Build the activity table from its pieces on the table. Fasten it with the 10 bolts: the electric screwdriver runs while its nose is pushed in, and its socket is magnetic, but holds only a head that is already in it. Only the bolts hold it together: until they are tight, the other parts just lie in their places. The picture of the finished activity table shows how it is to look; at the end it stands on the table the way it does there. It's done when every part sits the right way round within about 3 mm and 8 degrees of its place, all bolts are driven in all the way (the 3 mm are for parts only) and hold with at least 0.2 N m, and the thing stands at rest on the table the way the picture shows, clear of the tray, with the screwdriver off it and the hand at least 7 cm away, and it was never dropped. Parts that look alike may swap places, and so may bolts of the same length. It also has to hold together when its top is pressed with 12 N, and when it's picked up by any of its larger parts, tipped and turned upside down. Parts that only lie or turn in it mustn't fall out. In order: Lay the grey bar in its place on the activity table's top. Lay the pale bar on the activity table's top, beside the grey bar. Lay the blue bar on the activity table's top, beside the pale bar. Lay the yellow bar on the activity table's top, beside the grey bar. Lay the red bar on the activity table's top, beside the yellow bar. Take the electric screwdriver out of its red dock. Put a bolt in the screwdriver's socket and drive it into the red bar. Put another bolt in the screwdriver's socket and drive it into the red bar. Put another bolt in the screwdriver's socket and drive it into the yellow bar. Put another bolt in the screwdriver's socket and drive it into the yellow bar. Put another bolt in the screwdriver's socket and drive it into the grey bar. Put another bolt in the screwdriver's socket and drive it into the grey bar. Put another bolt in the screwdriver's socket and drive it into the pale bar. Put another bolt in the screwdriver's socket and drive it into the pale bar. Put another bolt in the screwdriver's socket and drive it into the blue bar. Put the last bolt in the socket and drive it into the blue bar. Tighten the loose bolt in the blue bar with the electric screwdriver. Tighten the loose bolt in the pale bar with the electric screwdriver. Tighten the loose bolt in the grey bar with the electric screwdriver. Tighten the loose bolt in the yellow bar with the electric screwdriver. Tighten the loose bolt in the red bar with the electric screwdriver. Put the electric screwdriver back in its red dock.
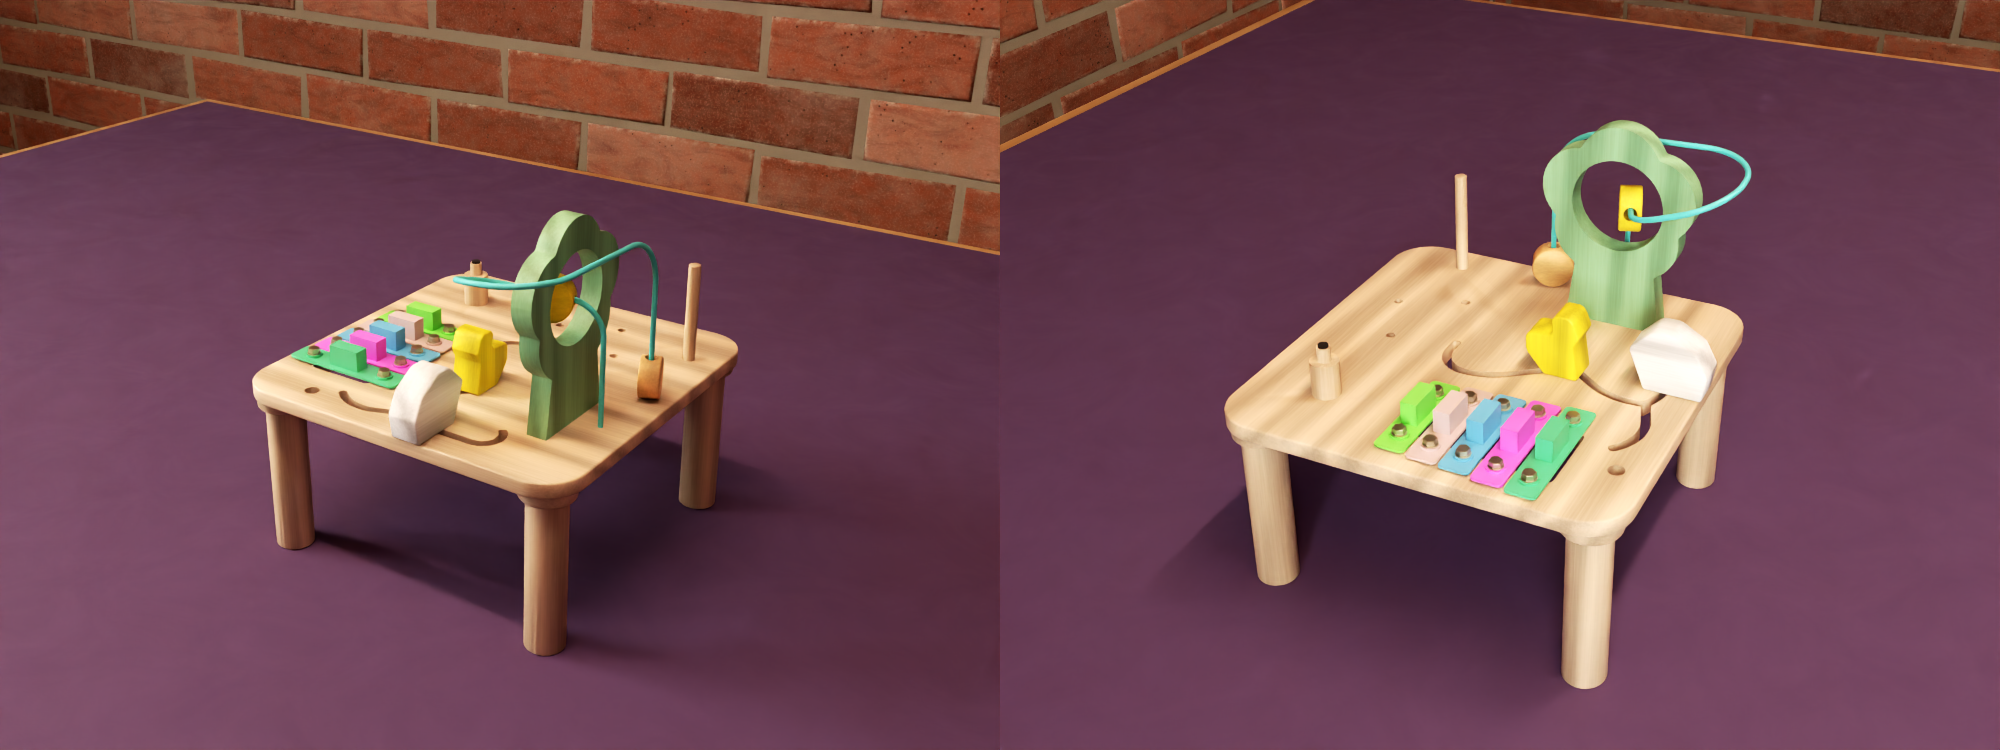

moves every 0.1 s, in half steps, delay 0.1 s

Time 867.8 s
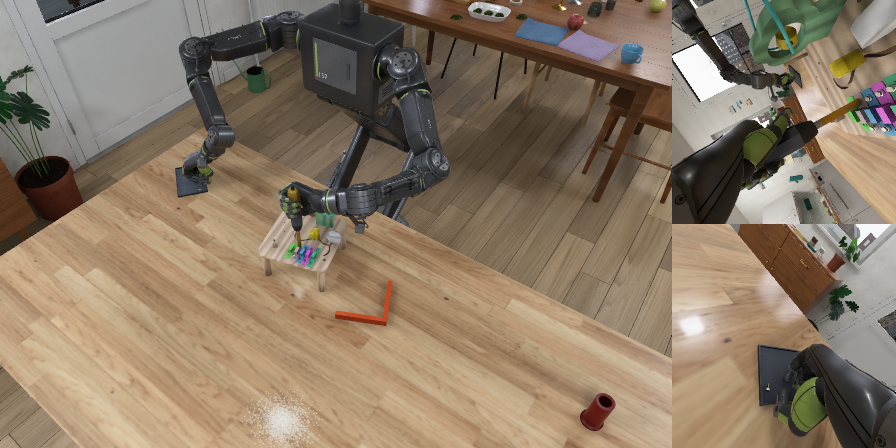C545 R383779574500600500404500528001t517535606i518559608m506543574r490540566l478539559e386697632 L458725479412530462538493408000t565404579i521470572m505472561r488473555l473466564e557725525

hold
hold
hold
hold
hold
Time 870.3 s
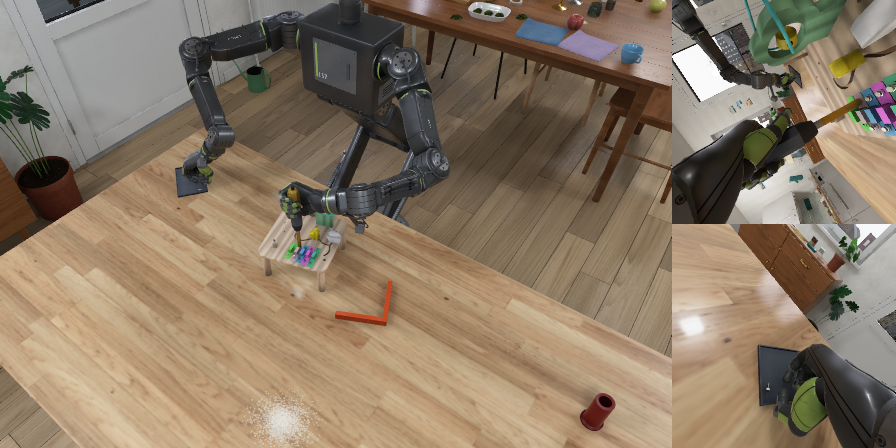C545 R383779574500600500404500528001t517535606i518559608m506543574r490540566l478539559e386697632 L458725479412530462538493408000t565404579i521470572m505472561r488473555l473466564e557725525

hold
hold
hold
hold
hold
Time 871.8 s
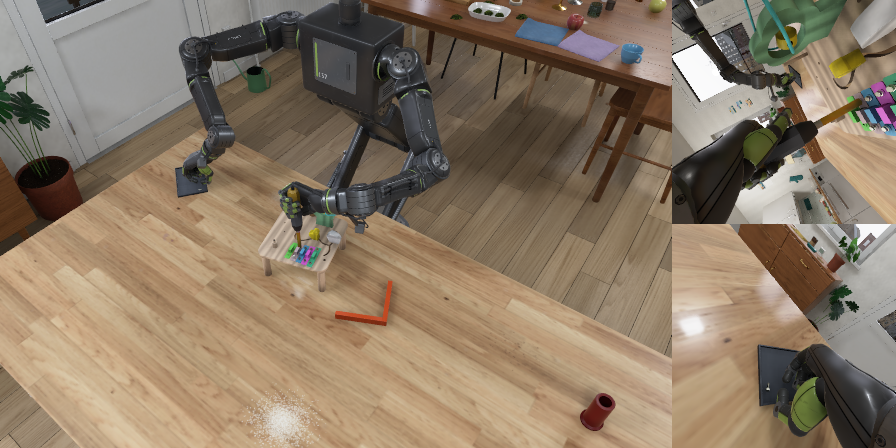C545 R383779574500600500404500528001t517535606i518559608m506543574r490540566l478539559e386697632 L458725479412530462538493408000t565404579i521470572m505472561r488473555l473466564e557725525

hold
hold
hold
hold
hold
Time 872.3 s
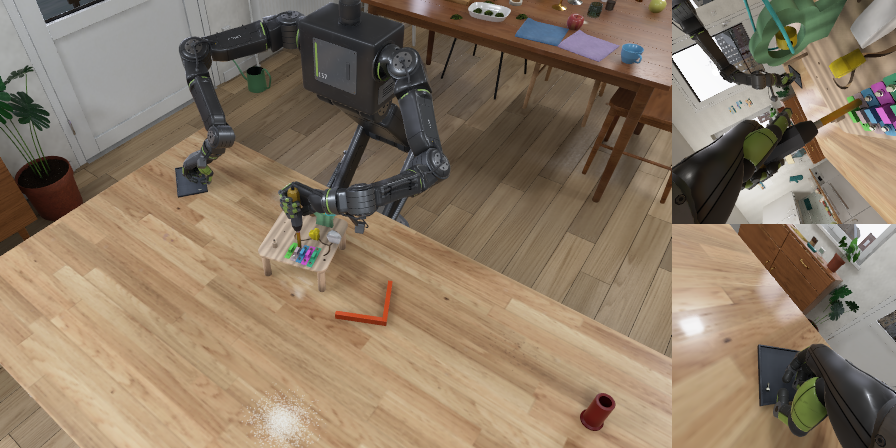C545 R383779574500600500404500528001t517535606i518559608m506543574r490540566l478539559e386697632 L458725479412530462538493408000t565404579i521470572m505472561r488473555l473466564e557725525

hold
hold
hold
hold
hold
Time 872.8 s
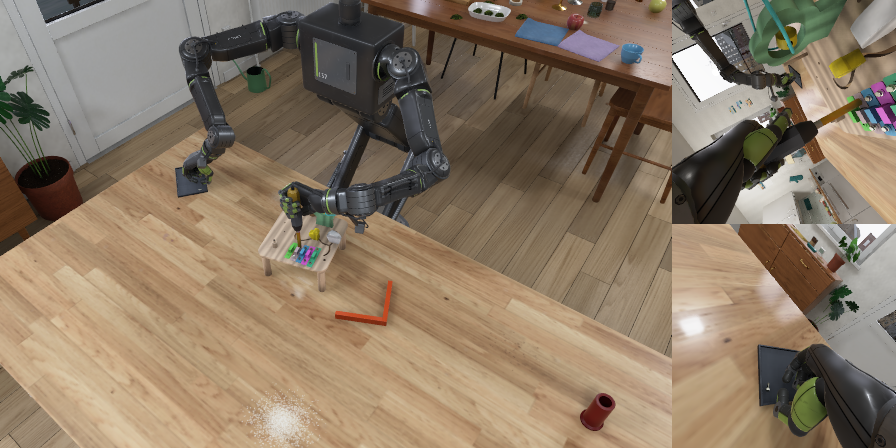C545 R383779574500600500404500528001t517535606i518559608m506543574r490540566l478539559e386697632 L458725479412530462538493408000t565404579i521470572m505472561r488473555l473466564e557725525

hold
hold
hold
hold
hold
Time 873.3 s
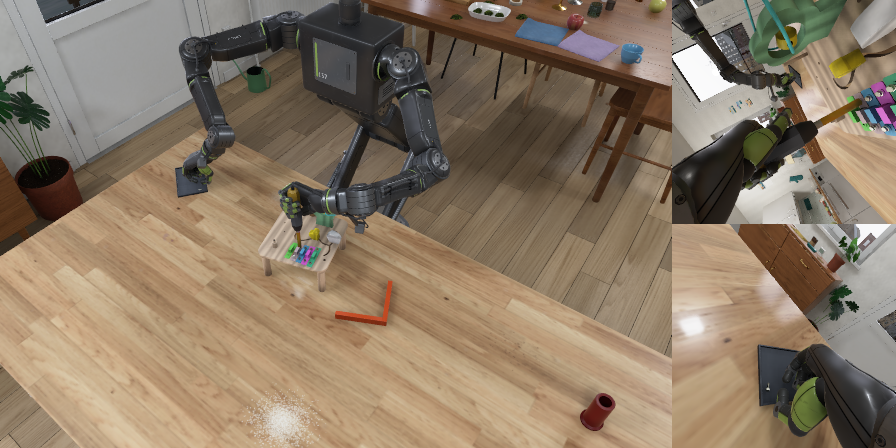C545 R383779574500600500404500528001t517535606i518559608m506543574r490540566l478539559e386697632 L458725479412530462538493408000t565404579i521470572m505472561r488473555l473466564e557725525

hold
hold
hold
hold
hold
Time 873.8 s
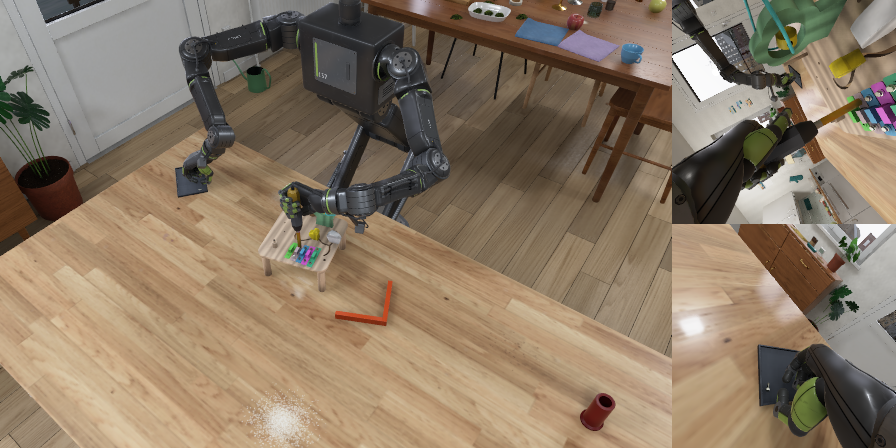C545 R383779574500600500404500528001t517535606i518559608m506543574r490540566l478539559e386697632 L458725479412530462538493408000t565404579i521470572m505472561r488473555l473466564e557725525

R500494500497506499500
R498488501496514497500
R499482503495522494500
R499476503491528491500
R498474505491532491500
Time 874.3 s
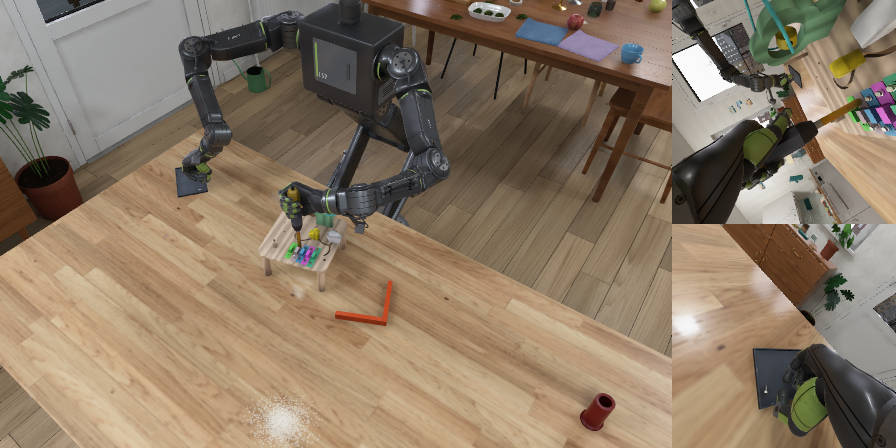C545 R383776574503600497408504539001t517535606i518559608m506543574r490540566l478539559e386696632 L458725479412530462538493408000t565404579i521470572m505472561r488473555l473466564e557725525

R498474505491534491500
R498474505491534491500
R498472505491534491500
R500470504492534493500
R499472507492536493500
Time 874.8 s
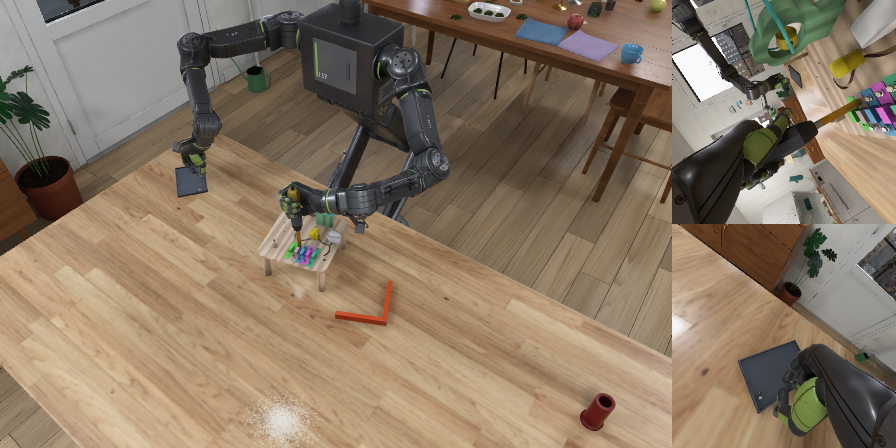C545 R383769575508599486426515565001t517535606i518559608m506543574r490540566l478539559e384695635 L458725479412530462538493408000t565404579i521470572m505472561r488473555l473466564e557725525

R498472505492536493500
R498472505493536495500
R500474504495534494500
R500474504495536494500
R500472504493536495500
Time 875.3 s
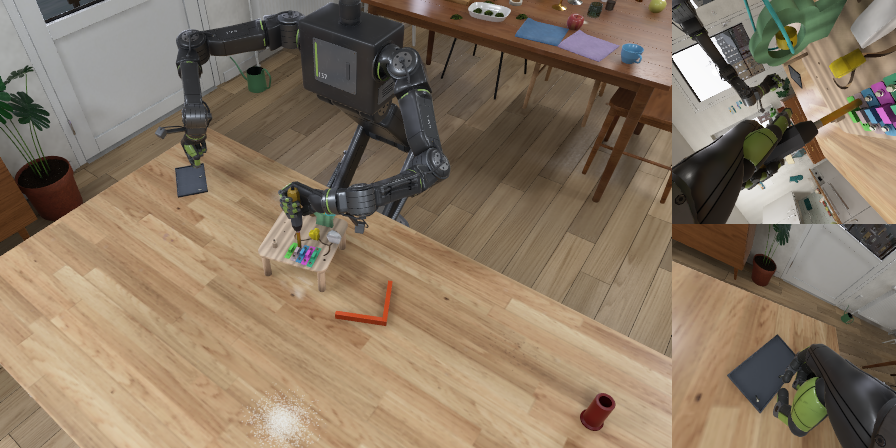C545 R383762576507597477452524585001t517535606i518559608m506543574r490540566l478539559e384694638 L458725479412530462538493408000t565404579i521470572m505472561r488473555l473466564e557725525

R502472504495536494500
R502472504495536494500
R503474501495536496500
R501472502495536496500
R500470504497536495500e499486503
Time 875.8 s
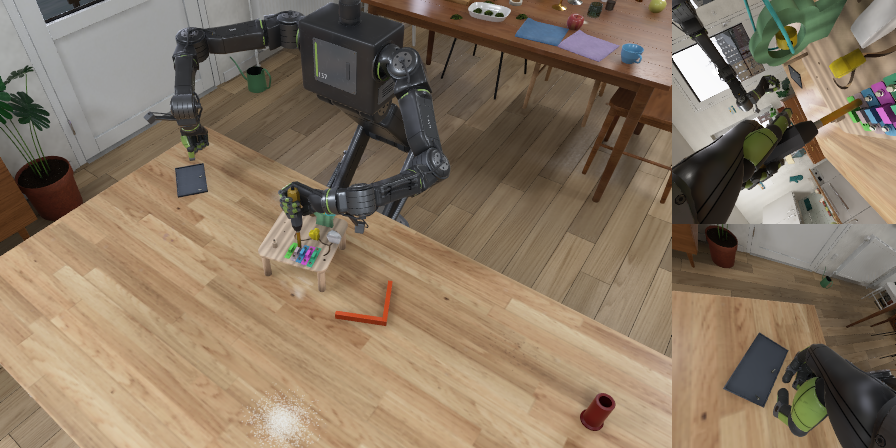C545 R383755576503595470485530594001t517535606i518559608m506543574r490540566l478539559e383692639 L458725479412530462538493408000t565404579i521470572m505472561r488473555l473466564e557725525

R501472506497536495500
R502474504497536495500
R500478504497536495500
R498474505498536496500
R497480511498536496500
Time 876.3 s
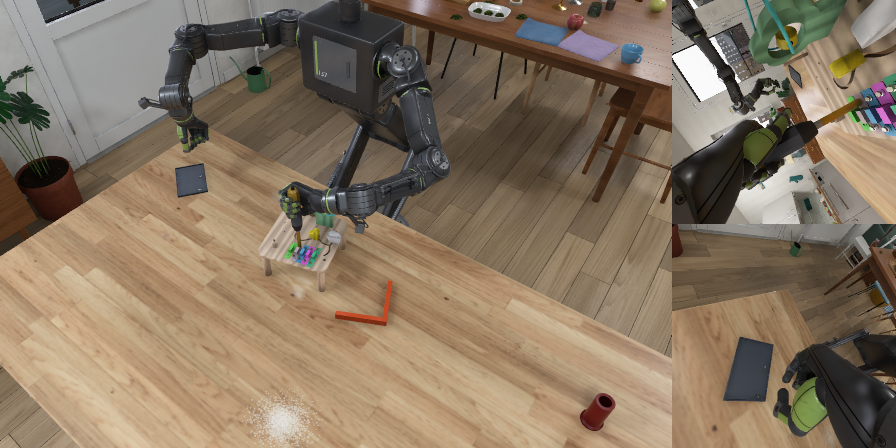C545 R382748577496595468519532593001t517535606i518559608m506543574r490540566l478539559e383690641 L458725479412530462538493408000t565404579i521470572m505472561r488473555l473466564e557725525

R494488514497536495500
R490498516499536494500
R490504516500536496500
R493510513500536496500
R497516508500536496500
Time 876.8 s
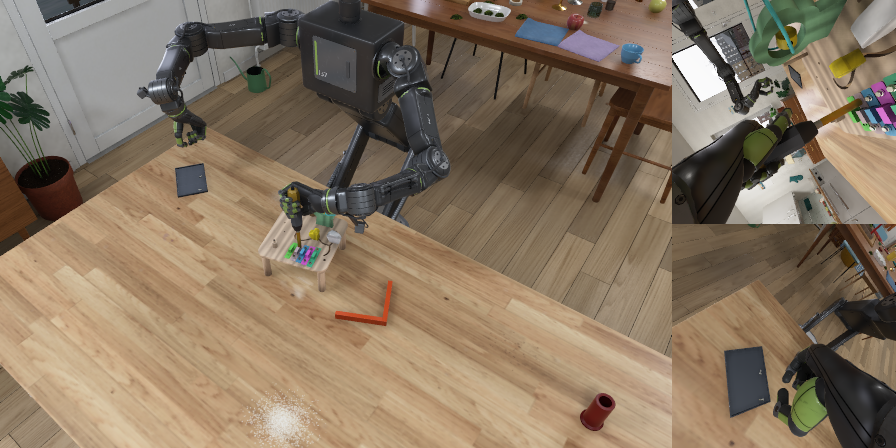C545 R379747580489595469550532581001t517535606i518559608m506543574r490540566l478539559e382690645 L458725479412530462538493408000t565404579i521470572m505472561r488473555l473466564e557725525

R500522504502536495500
R499524503502536495500
R499524503501536493500
R501522502499536494500
R501524502502536495500
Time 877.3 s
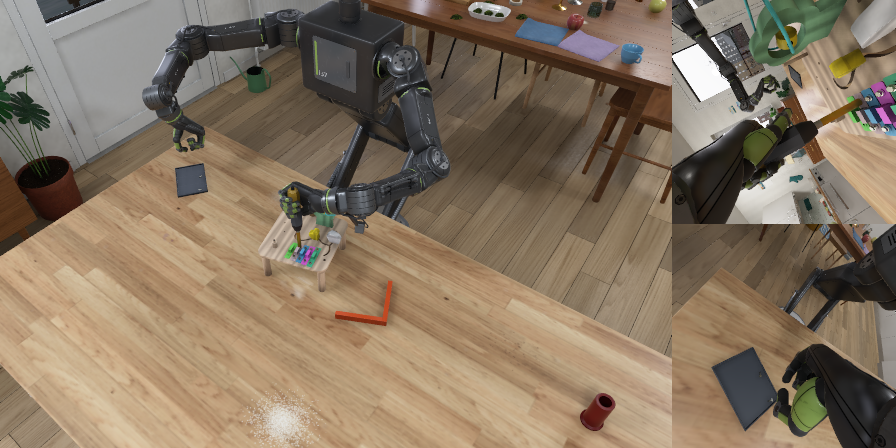C545 R379753581485596475576527559001t517535606i518559608m506543574r490540566l478539559e381694648 L458725479413530462538493408000t565404579i521470572m505472561r488473555l473466564e557725525

R500524500502536495500
R501526497501536493500
R502526499501536493500
R501524502503536492500
R501522502503536492500
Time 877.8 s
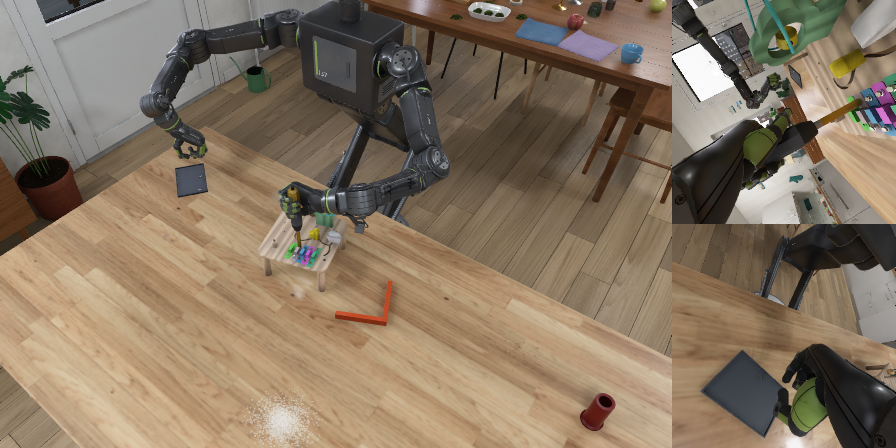C545 R378761581484597482593521530001t517535606i518559608m506543574r490540566l478539559e381698649 L458725479413530462538493408000t565404579i521470572m505472561r488473555l473466564e557725525

R501524502503536492500
R501526502503536492500
R501526502504536491500
R500524500504534491500
R500524500503534492500
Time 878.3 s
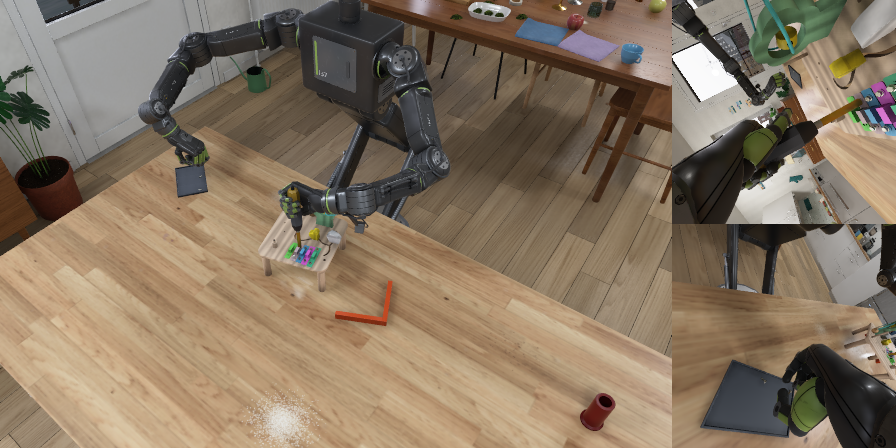C545 R378768582487599491599513498001t517535606i518559608m506543574r490540566l478539559e381702652 L458725479413530462538493408000t565404579i521470572m505472561r488473555l473466564e557725525

R497524499503536492500e498508510
R498524501503536489500
R499524503503534489500
R499522503503532489500
R499522503503532489500
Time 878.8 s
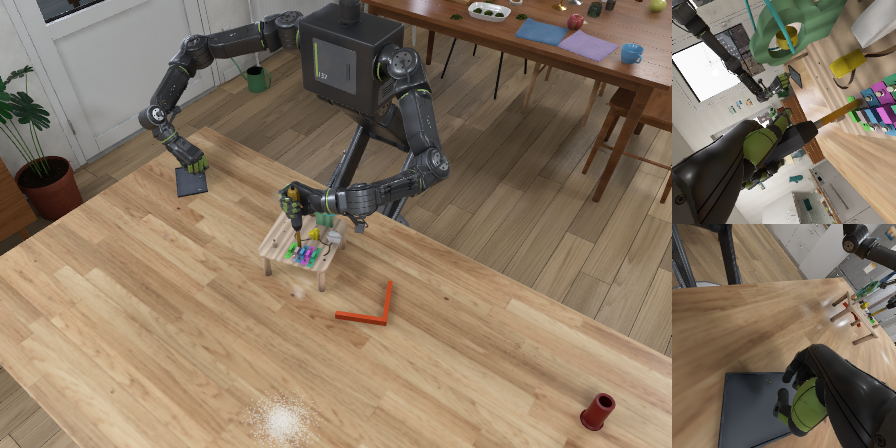C545 R378775582494600498594505466001t517535606i518559608m506543574r490540566l478539559e381706654 L458725479413530462538493408000t565404579i521470572m505472561r488473555l473466564e557725524

R499516503503526492500
R499510503502518495500
R501504502500510496500
hold
hold
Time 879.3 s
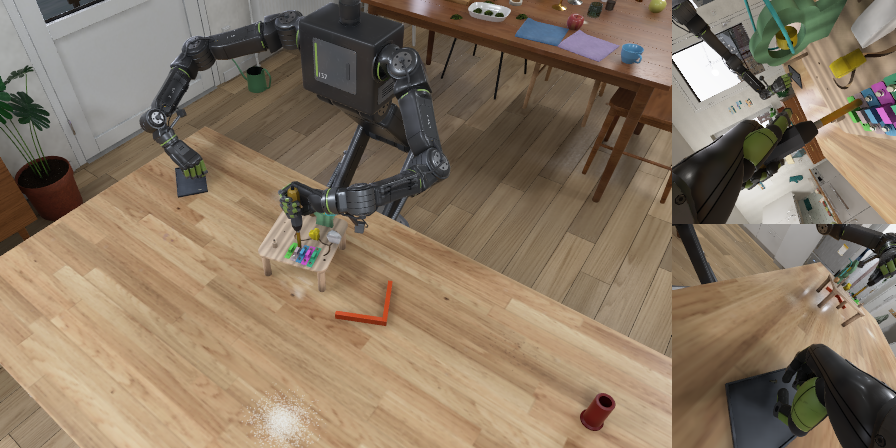C545 R378779583501600500587499450001t517535606i518559608m506543574r490540566l478539559e382708657 L458725479413530462538493408000t565404579i521470572m505472561r488473555l473466564e557725524

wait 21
R503500501
R511504508500504500500
R519510515501506502500
R516514514
R505514506500502500500
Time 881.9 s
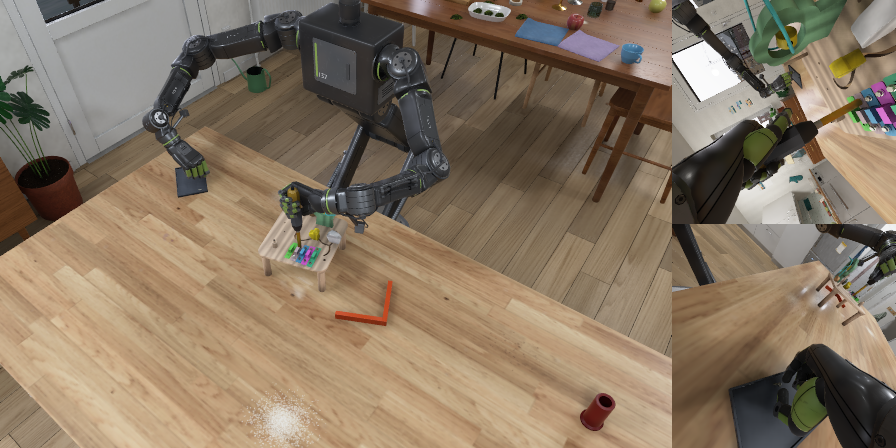C545 R380780584500600500586500448001t517535606i518559608m506543574r490540566l478539559e382708659 L458725479413530462538493408000t565404579i521470572m505472561r488473555l473466564e557725524

R502512499
R502508499
R503506501
Rt500504500i500497501
hold
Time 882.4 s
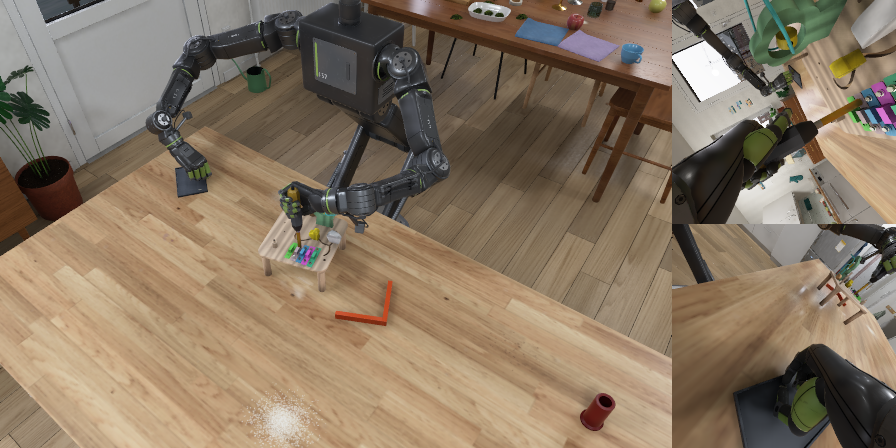C545 R380782585501600500585499447000t517535606i519557607m506543574r490540566l478539559e382709660 L458725479412530462538493408000t565404579i521470572m505472561r488473555l473466564e557725524

Ri500497501
Rt501498500i500500501
Rt500501498i500498499r500500499
Rt501503498i501497499m500500497r500500497l501500497
hold
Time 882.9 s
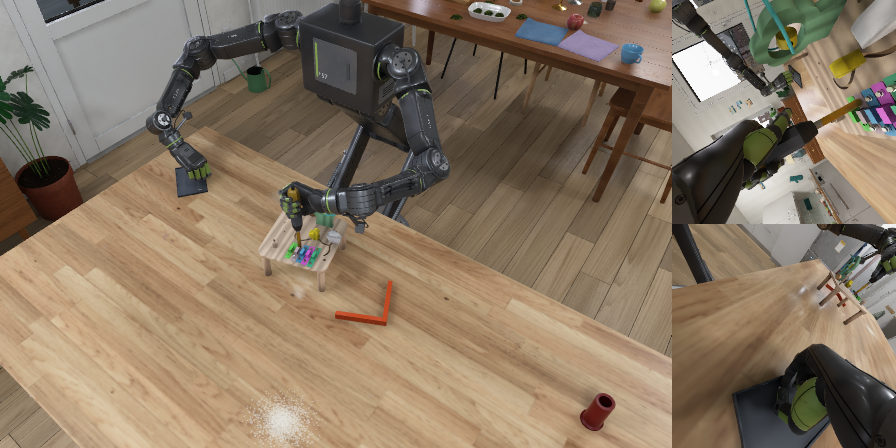C545 R380782584501600500585499447000t518537606i519555607m506543574r490540566l478539559e382709660 L458725479412530462538493408000t565404579i521470572m505472561r488473555l473466564e557726525

Rm500500497r500500497
Rt500502499i500498500m500500497r500500497l500500498
Rm500500497l500500498
Rm500500497r500500497l500501498
Ri500498500m500500497l500501498
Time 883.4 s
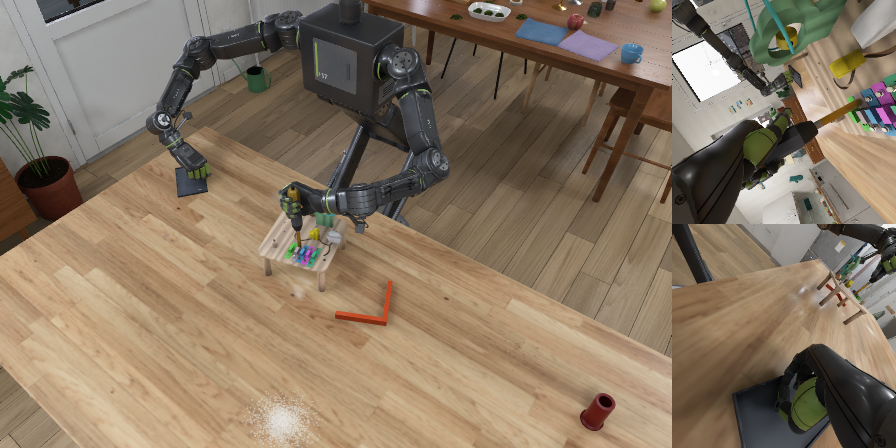C545 R381782584501600500585499448000t518539605i519552606m507543569r490540561l479539555e382709660 L458725479412530462538493408000t565404579i521470572m505472561r488473555l473466564e557725524

R499504503r500501498
R499496503t500501500i500499500m500501498l500501499
R499486503m500501500r500502499
R500478500i500499500r500501500
R502474499m500500502r500501501l500500501
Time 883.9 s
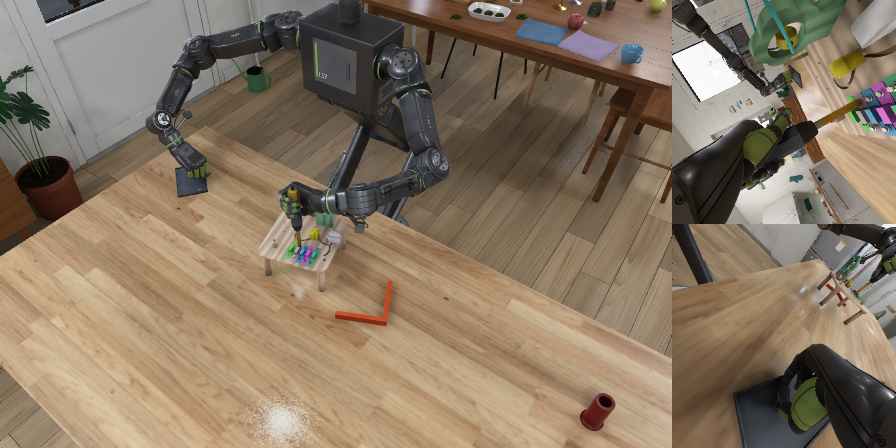C545 R380781585501600500585500447000t518539605i519552607m507544565r490541558l478541553e382709660 L458725479413530462538493408000t565404579i521470572m505472561r488473555l473466564e557725524

R503502501 L503498501500500500500
R501512502i500499500m500500502r500500502l501499501
Rl501499501
hold
hold
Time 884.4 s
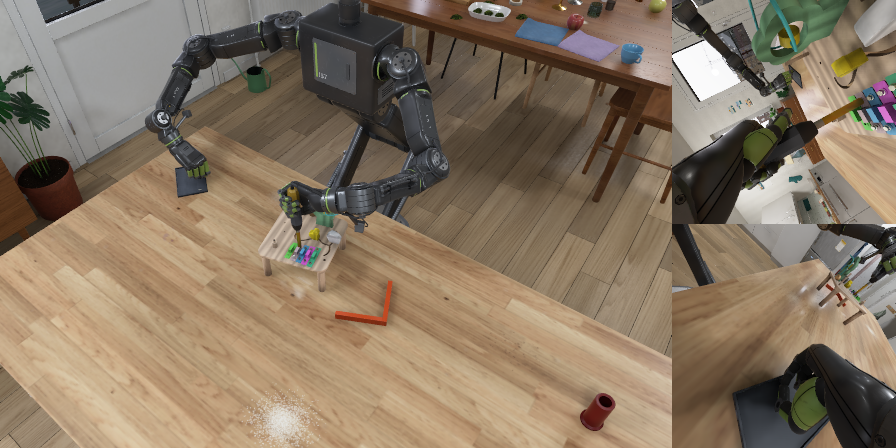C545 R380781585501600501585500448000t518539605i519552607m507544568r490542560l479540554e382709660 L458724479413531462538493408000t565404579i521470572m505472561r488473555l473466564e557725524

hold
R500496500t500501500
R493490495t501500500i500501500m500500502r500499501l500500501
R486482489t500498500i499504500m500499503r500499503l500500503
R487486493t500496501i499506501m499500505r500499505
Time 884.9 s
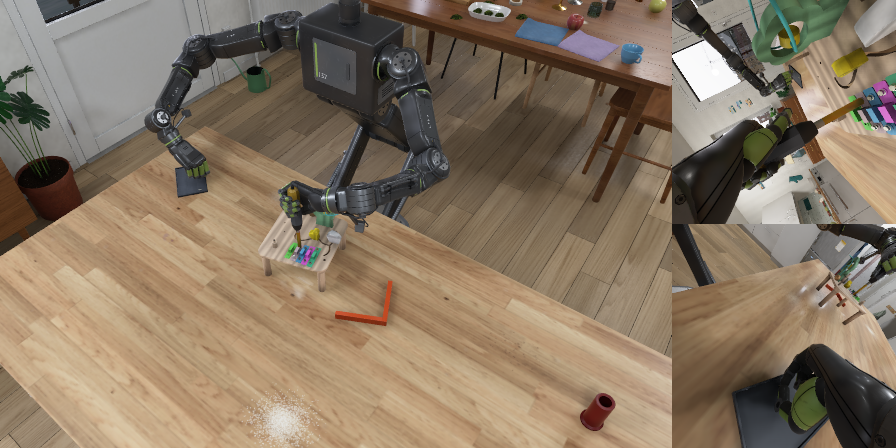C545 R379780584501600500585500447000t518539606i519552607m507544568r490541561l479540555e382708660 L458724479413530462538493408000t565404579i521470572m505472561r488473555l473466564e557725524

R495494498m499500505l500500503
Rm500500502
Rt500499500m500500501
Rl500499501
hold
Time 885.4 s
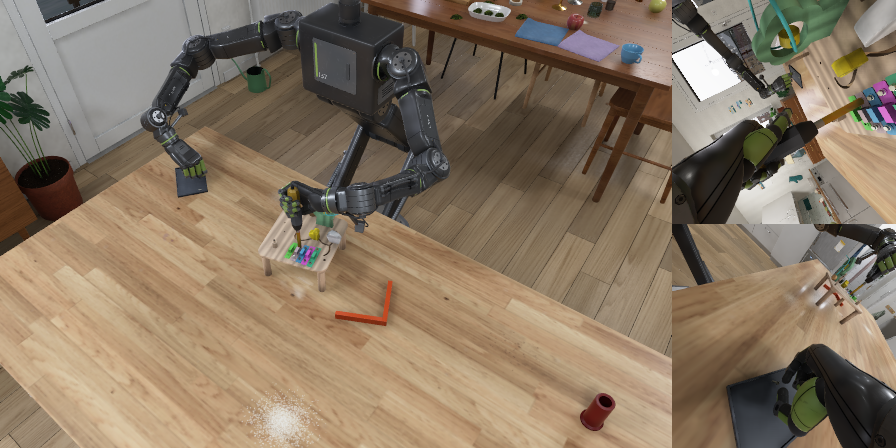C545 R378778583501600500585500448000t518535607i518558608m506543574r490540566l479540559e382708658 L458724479413530462538493408000t565404579i521470572m505472561r488473555l473466564e557725524

hold
hold
hold
hold
hold
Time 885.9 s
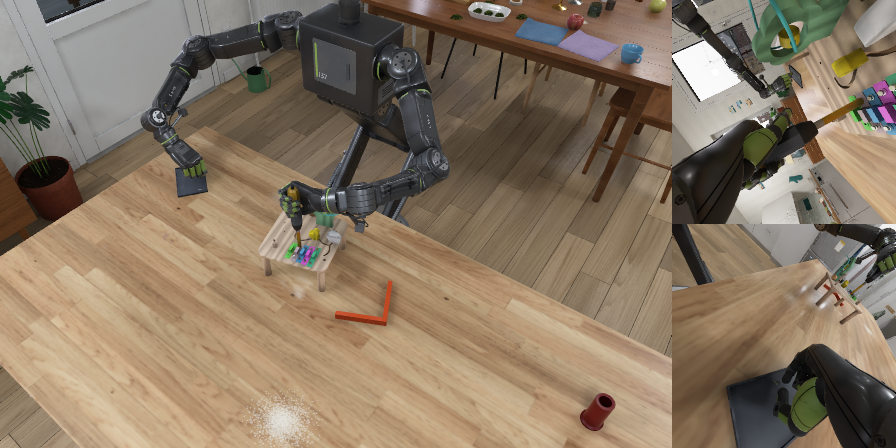C545 R378779583501600500585500448001t518535606i518558608m506543574r490540566l479539560e382708658 L458724479413530462538493408000t565404579i521470572m505472561r488473555l473466564e557725524

hold
hold
hold
hold
hold
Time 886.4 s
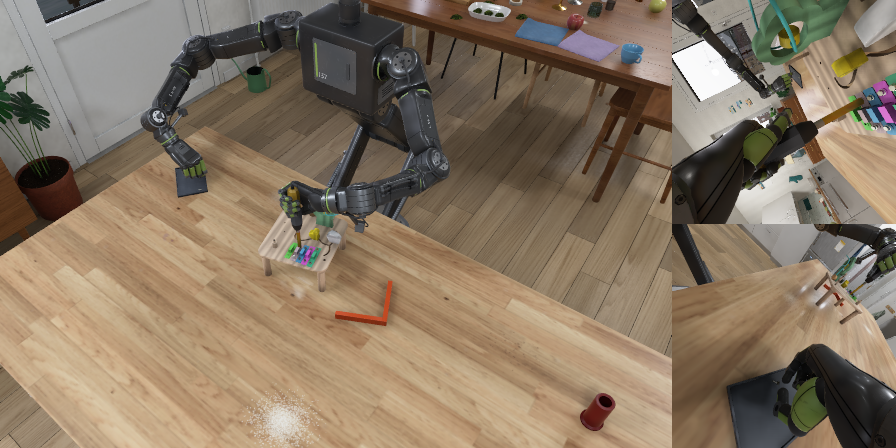C545 R378779583501600500585500448001t518535606i518558608m506543574r490540566l479539560e382708658 L458724479413530462538493408000t565404579i521470572m505472561r488473555l473466564e557725524

hold
hold
hold
hold
hold
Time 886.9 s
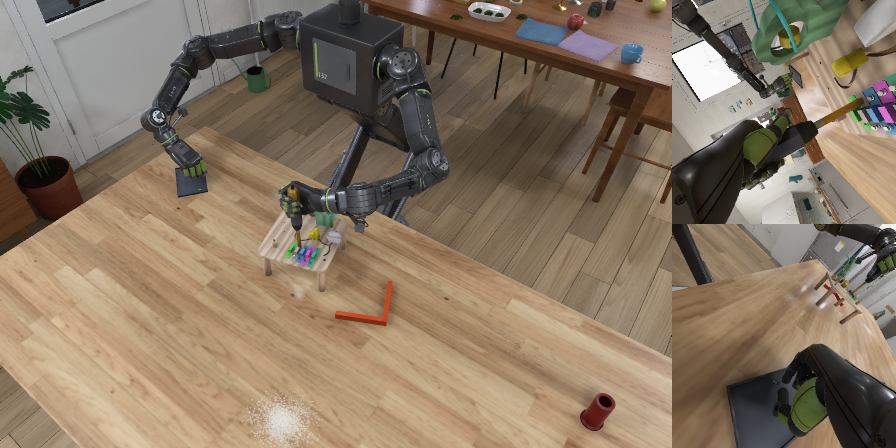C545 R378779583501600500585500448001t518535606i518558608m506543574r490540566l479539560e382708658 L458724479413530462538493408000t565404579i521470572m505472561r488473555l473466564e557725524

hold
hold
hold
hold
R502496499
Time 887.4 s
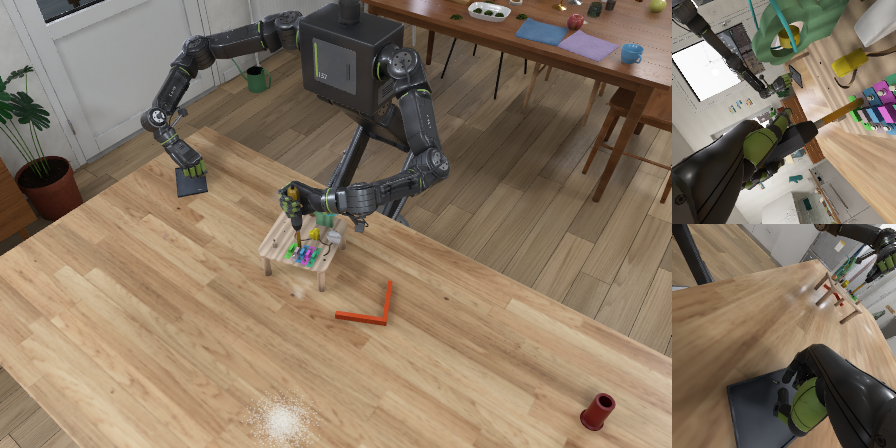C545 R378779583501600500585500448001t518535606i518558608m506543574r490540566l479539560e382708658 L458724479413530462538493408000t565404579i521470572m505472561r488473555l473466564e557725524

R499486498500502500500
R498478496500506500500
R499490498500506500500
R502510499498504501500
R502514499
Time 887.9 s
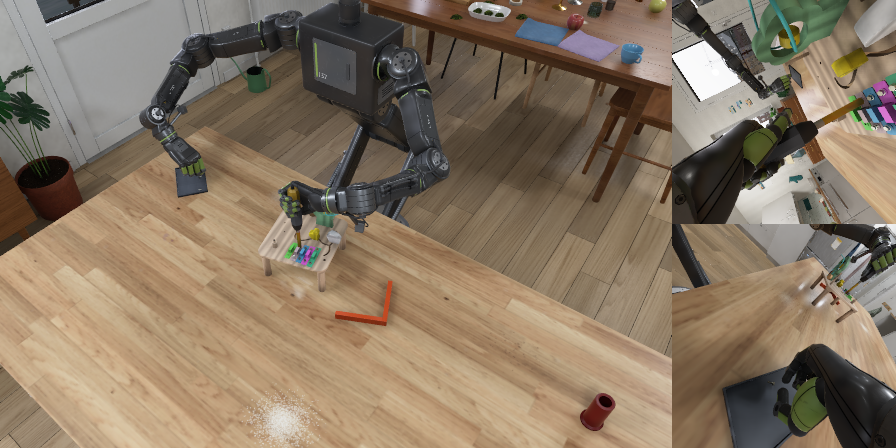C545 R377776583501600501584500445001t518535606i518558608m506543574r490540566l479539560e381707659 L458724479413530462538493408000t565404579i521470572m505472561r488473555l473466564e557725524

R503506501500502500500
hold
R501498502
hold
hold
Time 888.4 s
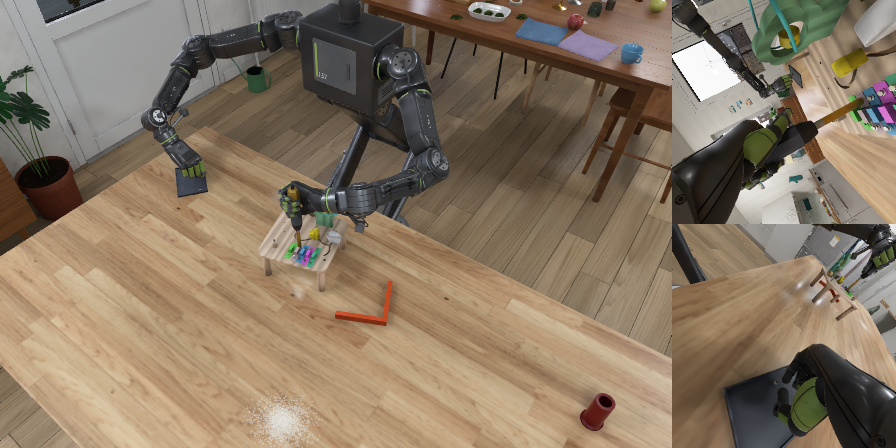C545 R377778583501600500583500444001t518535606i518558608m506543574r490540566l479539560e382708659 L458724479413530462538493408000t565404579i521470572m505472561r488473555l473466564e557725524

hold
hold
hold
hold
hold
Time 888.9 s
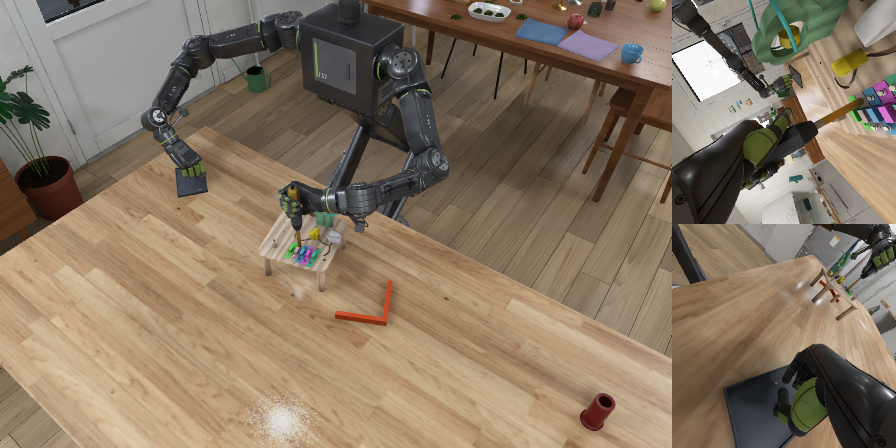C545 R377778583501600500583500444001t518535606i518558608m506543574r490540566l479539560e382708659 L458724479413530462538493408000t565404579i521470572m505472561r488473555l473466564e557725524

hold
hold
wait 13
R505500502
R513508509
R516514514
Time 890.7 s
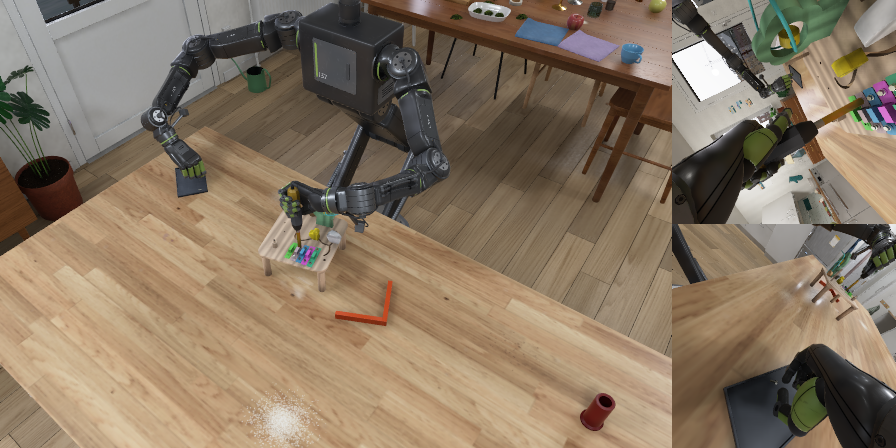C545 R377778583501600500583500444001t518535606i518558608m506543574r490540566l479539560e382708659 L458724479413530462538493408000t565404579i521470572m505472561r488473555l473466564e557725524

R512516510
R507514505
R503508501
R502504499
Ri500501500
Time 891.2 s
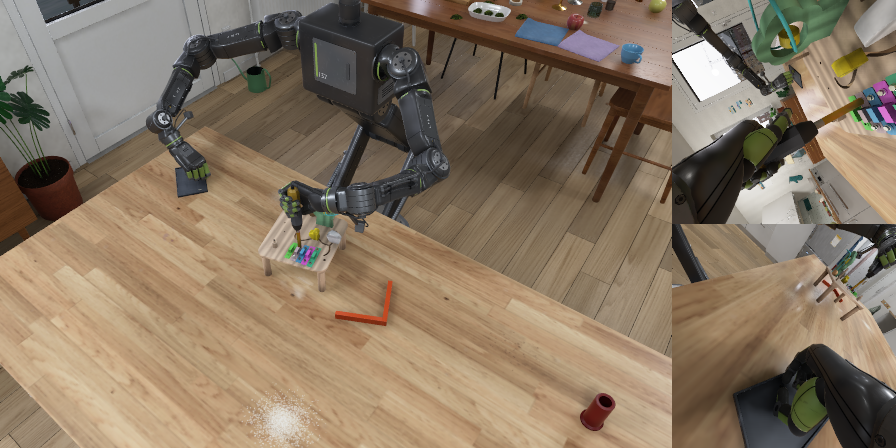C545 R380782585501600500583499444000t518535606i518558608m506543574r490540566l479539560e382709661 L458724479413530462538493408000t565404579i521470572m505472561r488473555l473466564e557725524

R500502500501500502500
Rt500503500i500497500
Rt500505500i500496501
Rt500504500
R501502502t500504500i501495500
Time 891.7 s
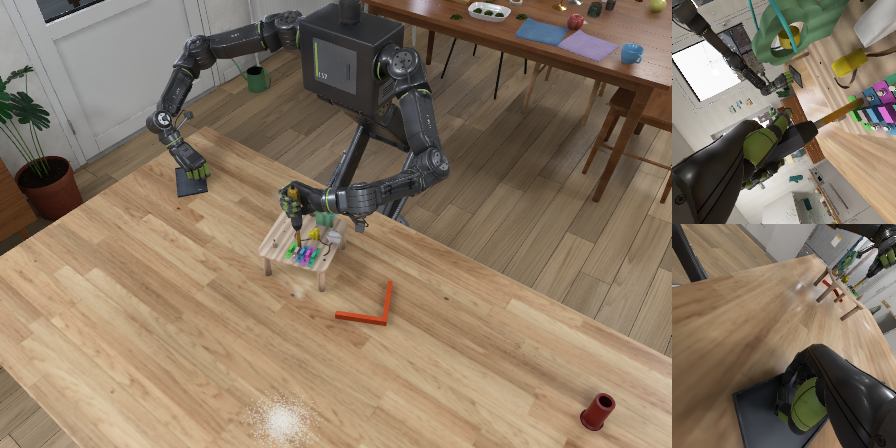C545 R380782584500600500583500444000t518538606i518556608m506543574r490540566l479539560e382709661 L458724479413530462538493408000t565404579i521470572m505472561r488473555l473466564e557725524

Rt500499500i500498499
Rt500502498i501496497m500500499r500500498l500500498
Rt501503498i501495498m500500497r500500497l501500497
hold
Rt500503499i500497499m500500497r500500497l501501497
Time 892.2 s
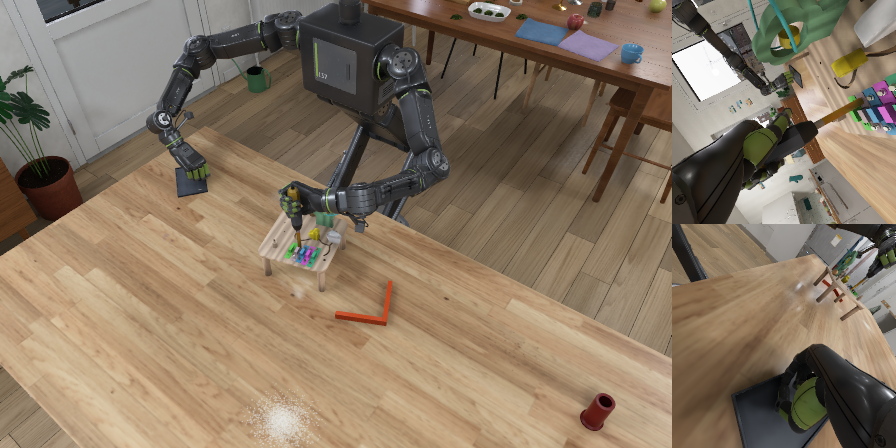C545 R380782584500600500583500444000t518540605i519553607m506543572r490540564l479539558e382709661 L458724479413530462538493408000t565404579i521470572m505472561r488473555l473466564e557725524

Rm500500497r500500497
Rm500500497l500500498
Rm500500497r500500497l500500498
Rm500500497
R501496502i500498500r499501498l500501499
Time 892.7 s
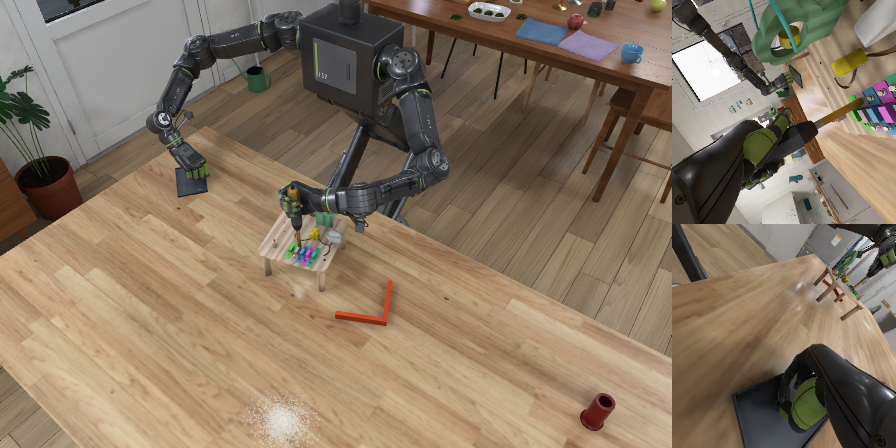C545 R380782584500600500583500444000t517541606i519552607m506543568r491540560l479539554e382709661 L458724479413530462538493408000t565404579i521470572m505472561r488473555l473466564e557725524

R501486502t500502499i500499500m500501499
R501476502m500501500r499501500
R501472502m500500501r500501501l500500501
R501480502m500500502
Rr500500501l500500501
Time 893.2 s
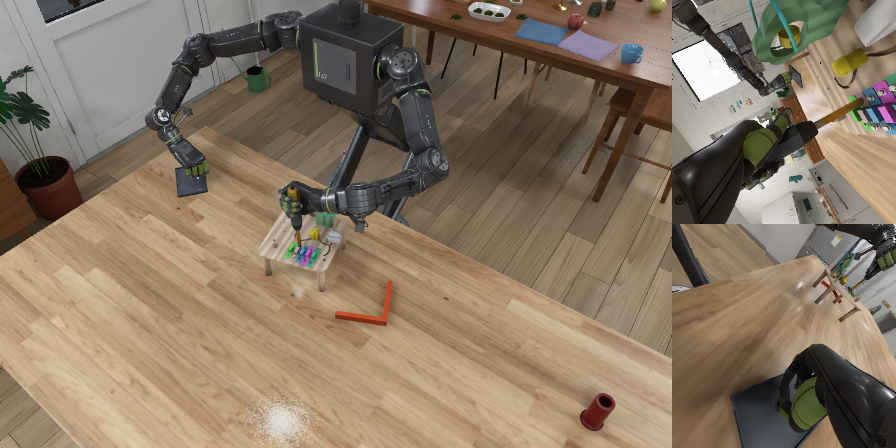C545 R380779585500600500583500444000t517541606i519552607m506544566r490541559l479540553e381708662 L458724479413531462538493408000t565404579i521470572m505472561r488473555l473466564e557725524

Rt500501499m500500502r500500501
Rt500501500r500500501l501500501
Rr500500501
Rm500500501r500500501
R496498497i500499500m500500501r500500501l500500501
